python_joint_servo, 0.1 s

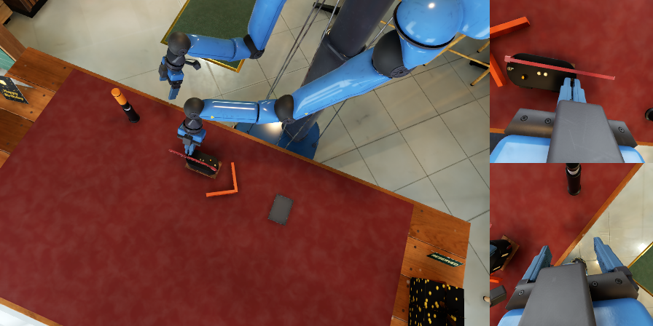R joints 13 4 117 1 -100 -1, 505 -313 179, 36 -8 -93, -20 -98 0, 84. L joints -37 30 65 -20 -85 68, 580 -70 100, 34 16 -93, 51 -86 4, 6. Torso joints 707. Base. Camera 704 327 1154, -24 -20 -95, -78 62 7
right.servo_j([0.232, 0.076, 2.045, 0.011, -1.738, -0.026])
right.gripper.move(0.084)
left.servo_j([-0.650, 0.523, 1.137, -0.346, -1.480, 1.195])
left.gripper.move(0.006)
torso.move(0.707)
base.move(0.000, 0.000, 0.000)

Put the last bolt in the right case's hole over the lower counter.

left.servo_j([-0.648, 0.527, 1.130, -0.344, -1.475, 1.194])
left.gripper.move(0.000)
